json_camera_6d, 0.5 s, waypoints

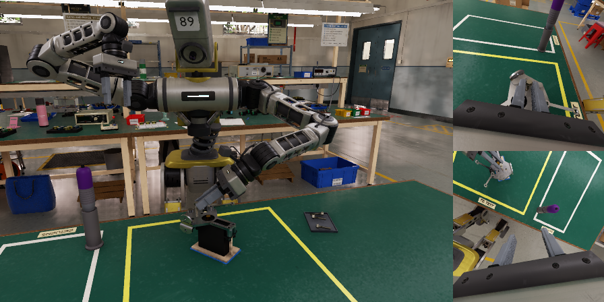R -307 -140 833, 4 100 4, -58 5 -81, 52. L -68 137 776, -80 59 0, -17 -23 96, 14. Base. Camera 1234, -1 -96 -28
{"right": {"position": [-0.307, -0.140, 0.833], "rotation": [0.810, -0.007, -0.586, -0.585, 0.054, -0.809], "gripper": 0.052}, "left": {"position": [-0.068, 0.137, 0.776], "rotation": [-0.569, -0.770, -0.290, -0.173, -0.233, 0.957], "gripper": 0.014}, "base": [0.000, 0.000, 0.000]}

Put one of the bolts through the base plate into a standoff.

{"right": {"position": [-0.307, -0.141, 0.832], "rotation": [0.808, -0.010, -0.589, -0.587, 0.060, -0.807], "gripper": 0.052}, "left": {"position": [-0.068, 0.141, 0.777], "rotation": [-0.572, -0.768, -0.290, -0.173, -0.233, 0.957], "gripper": 0.010}, "base": [0.000, 0.000, 0.000]}
